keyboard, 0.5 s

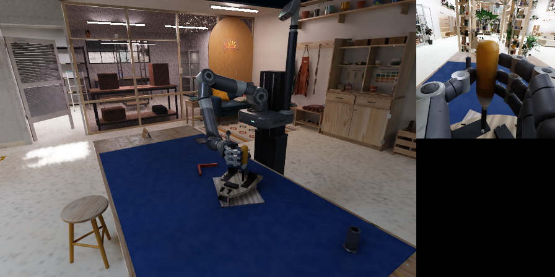R 169 467 1051, 50 -3 -86, -86 0 -50, 28, tips 0 -26 174, 30 26 178, 0 26 178, -30 26 177. Base. Camera 690, -1 33 94, 100 2 0

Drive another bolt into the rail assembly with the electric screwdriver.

> a1 f2 x15
